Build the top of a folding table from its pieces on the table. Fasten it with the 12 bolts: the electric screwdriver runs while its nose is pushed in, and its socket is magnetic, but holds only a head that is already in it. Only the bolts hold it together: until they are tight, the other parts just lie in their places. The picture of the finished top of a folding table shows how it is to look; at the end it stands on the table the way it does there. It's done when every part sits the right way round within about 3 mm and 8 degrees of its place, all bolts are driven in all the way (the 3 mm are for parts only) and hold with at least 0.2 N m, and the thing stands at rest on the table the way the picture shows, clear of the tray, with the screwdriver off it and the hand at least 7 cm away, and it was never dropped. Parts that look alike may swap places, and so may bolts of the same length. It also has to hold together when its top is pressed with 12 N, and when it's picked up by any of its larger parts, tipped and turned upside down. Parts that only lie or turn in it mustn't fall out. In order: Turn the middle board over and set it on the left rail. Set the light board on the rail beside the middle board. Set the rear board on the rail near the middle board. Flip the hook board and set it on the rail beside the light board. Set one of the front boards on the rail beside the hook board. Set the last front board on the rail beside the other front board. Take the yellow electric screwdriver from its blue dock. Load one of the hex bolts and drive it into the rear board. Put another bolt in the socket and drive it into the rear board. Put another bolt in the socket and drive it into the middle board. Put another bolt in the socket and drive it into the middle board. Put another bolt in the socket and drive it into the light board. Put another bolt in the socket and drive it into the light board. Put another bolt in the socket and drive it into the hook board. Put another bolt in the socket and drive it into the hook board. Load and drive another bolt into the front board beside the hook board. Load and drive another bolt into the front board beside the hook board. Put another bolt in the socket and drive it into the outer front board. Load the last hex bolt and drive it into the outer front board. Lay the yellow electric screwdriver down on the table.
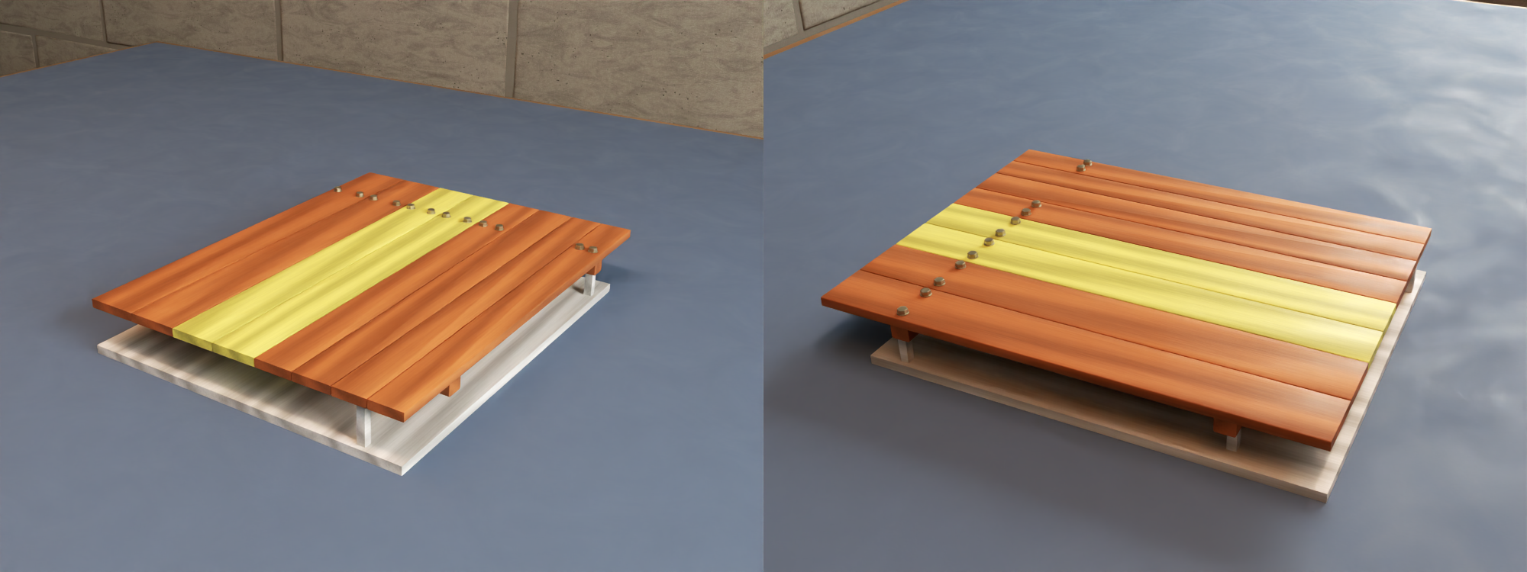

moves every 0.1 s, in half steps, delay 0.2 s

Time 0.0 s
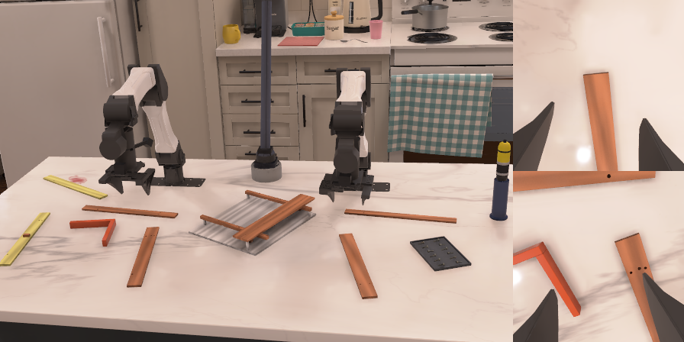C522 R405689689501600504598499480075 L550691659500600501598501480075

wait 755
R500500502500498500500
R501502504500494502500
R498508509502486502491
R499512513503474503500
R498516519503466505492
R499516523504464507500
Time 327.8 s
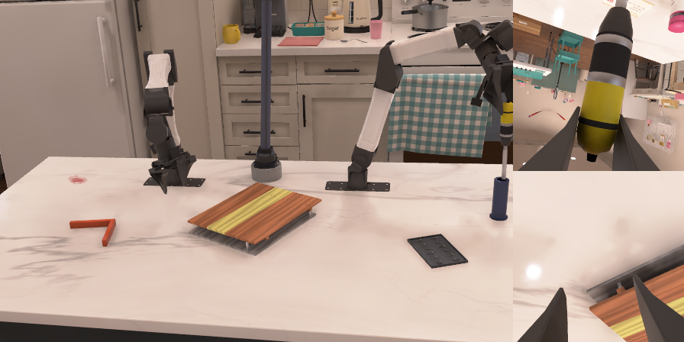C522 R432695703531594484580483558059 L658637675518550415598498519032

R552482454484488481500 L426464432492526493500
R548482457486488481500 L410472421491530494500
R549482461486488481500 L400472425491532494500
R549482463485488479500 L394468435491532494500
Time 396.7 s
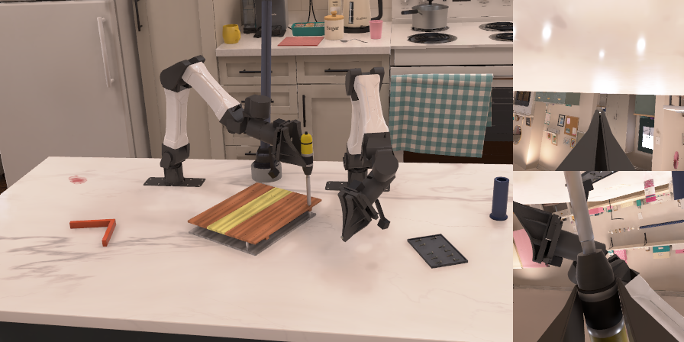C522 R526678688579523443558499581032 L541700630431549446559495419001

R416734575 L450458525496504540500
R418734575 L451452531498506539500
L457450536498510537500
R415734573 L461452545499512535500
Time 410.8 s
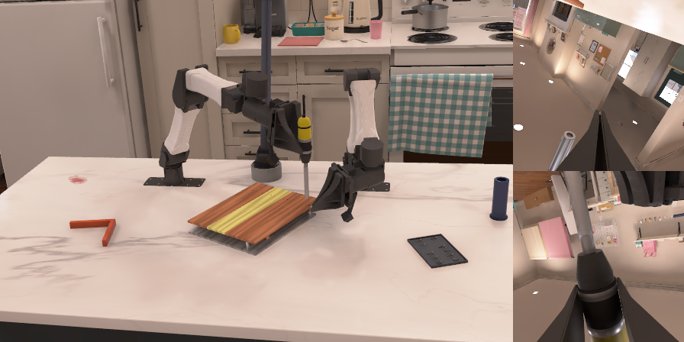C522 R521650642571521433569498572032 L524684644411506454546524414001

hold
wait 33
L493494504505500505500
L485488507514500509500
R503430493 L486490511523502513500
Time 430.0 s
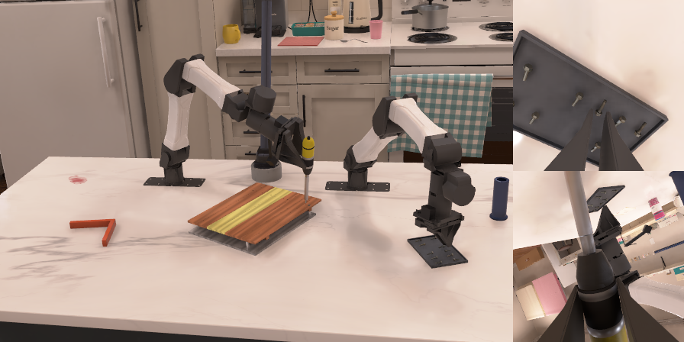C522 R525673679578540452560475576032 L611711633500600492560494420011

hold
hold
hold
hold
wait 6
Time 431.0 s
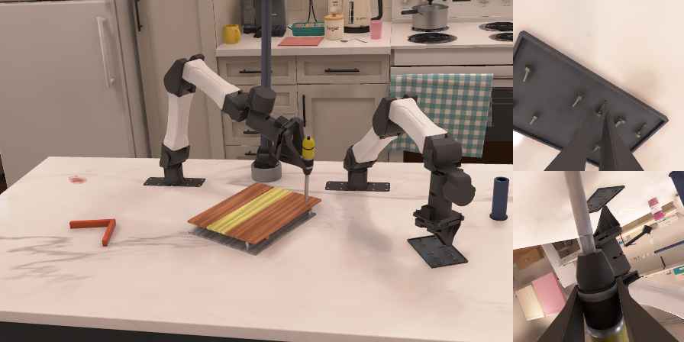C522 R525673679578541452560475576032 L611711633500600491560493421011

hold
hold
hold
hold
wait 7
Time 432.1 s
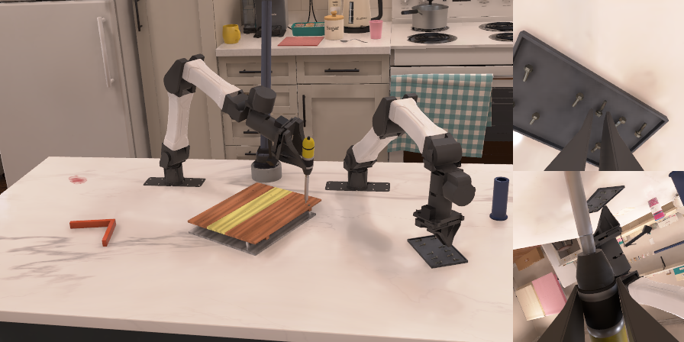C522 R525673679578541452560475576032 L611711633500600491560493421011

hold
hold
hold
hold
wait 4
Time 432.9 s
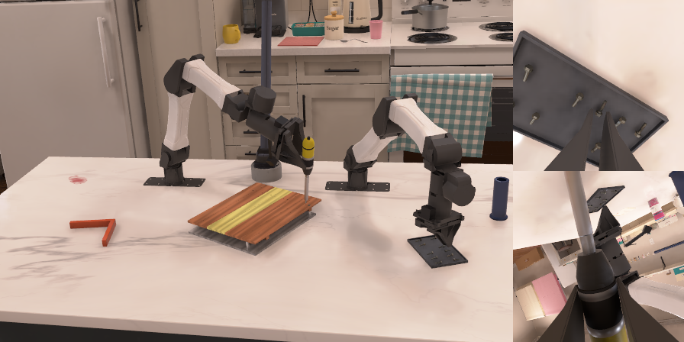C522 R525673679578541452560475576032 L611711633500600491560493421011

hold
R517448492 L504504501502502500500
R519452492 L504506501502506500500
R518454490 L505510503502514500500
R518456490 L505514505504522501500
R514460489489500486500 L505518503504528501500
R510462490489500488500 L503516497502530500500
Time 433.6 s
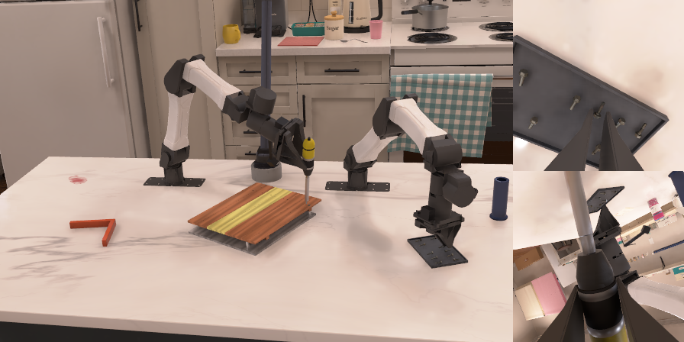C522 R525674679578540452560475576032 L612712633499600492555494417011

R513460495 L502514500502524500500
R515462501490498490500 L504510501500516502500
R508464500 L502510500500510502500
R506462501
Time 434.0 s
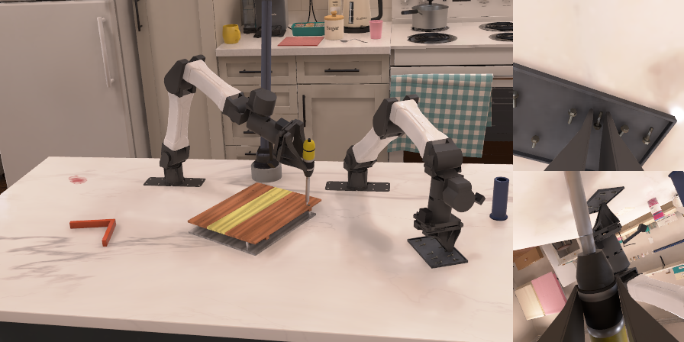C522 R525674679578540452560475576032 L612714633498600494540495408011

R502462498
R498462490
hold
R506462499490500490500
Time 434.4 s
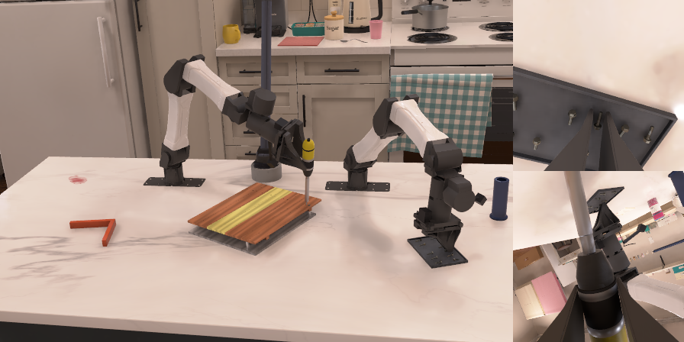C522 R525674680578540452560475576032 L612714633498600495537496407011

R508458500
hold
hold
hold
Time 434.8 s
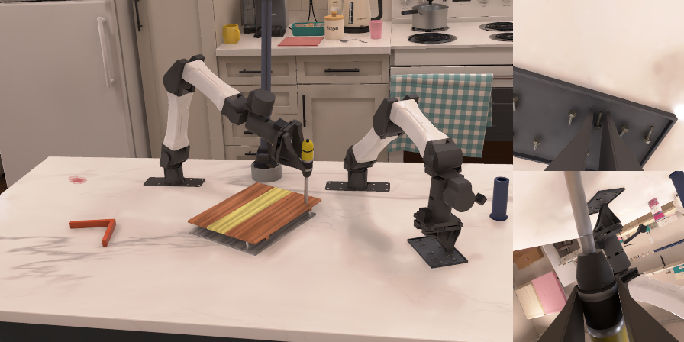C522 R525675680578540451560475576032 L612714633498600495537496407011

hold
hold
hold
hold
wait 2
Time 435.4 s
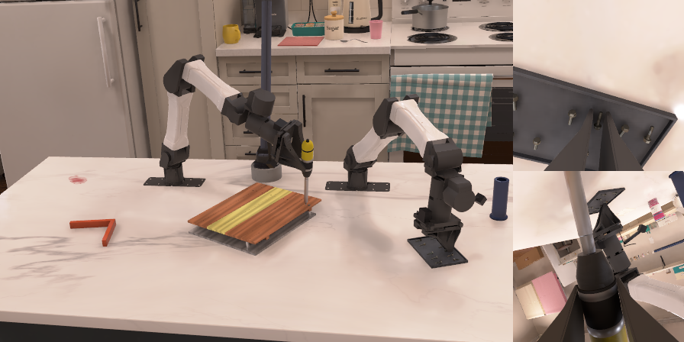C522 R524675680578540452560475576032 L612714633498600495537496407011

hold
hold
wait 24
R508456498488500490500 L500508500500502500489
R509454506477500489500
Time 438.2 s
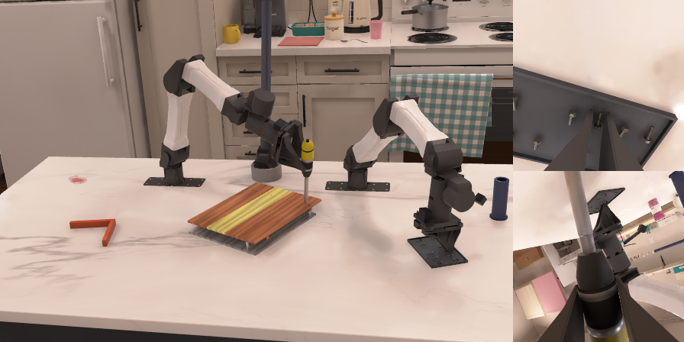C522 R524675680578540452560475576032 L612714633498600495537496407011

R507454515469500488500
R505454523463500488500
R504454528461500488500
R504454528461500488500
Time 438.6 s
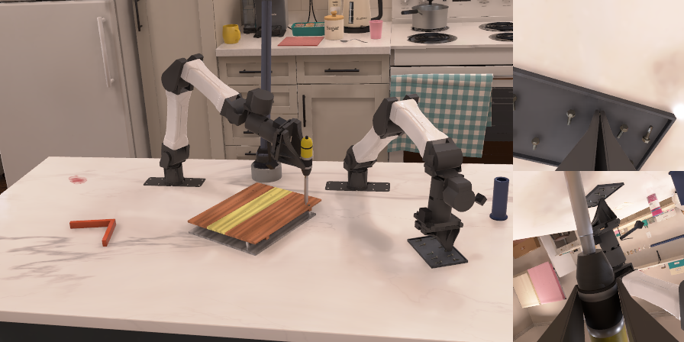C522 R524674683578534448560482578032 L612714633498600494537495407001

R503452524464500485500
R501454516472500485500
R504456507481500488500
hold
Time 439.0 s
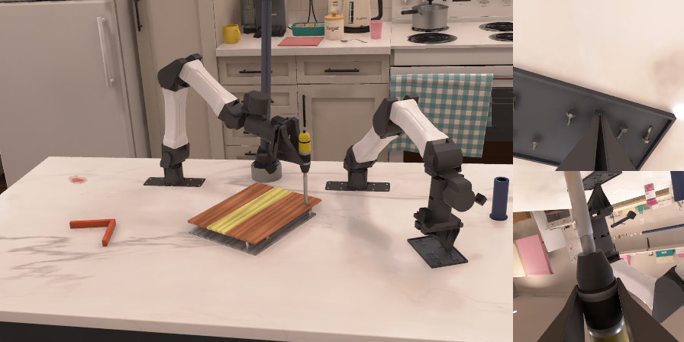C522 R524674689579523443559495580032 L612714633498600494537495407001

hold
hold
hold
hold
hold
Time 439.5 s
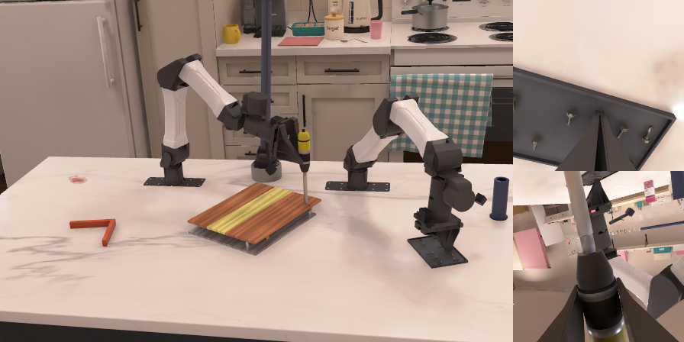C522 R524674690579522443559497581032 L612714633498600494537495407001

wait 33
L500506500
R504458499 L500498500
R502476502493500495500 L497488497497500503500
R495510507501500504500 L483480485493496504500
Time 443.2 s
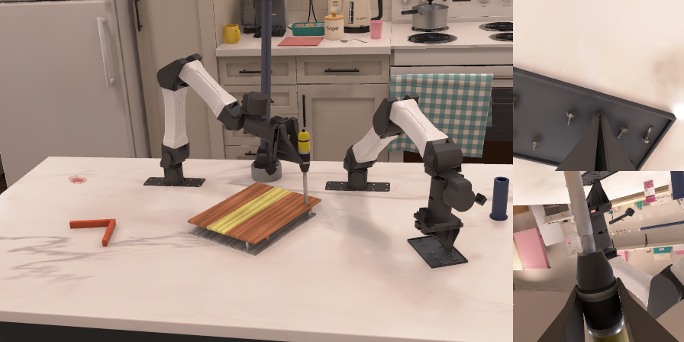C522 R524674690579522443559497581032 L612714633498600494537495407001

R489544515509500512500 L469474478486492509500
R480582523519500523500 L450472468479488515500
R469616535527500533500 L435474463474486520500
R455650546535500542500 L423478463472488522500
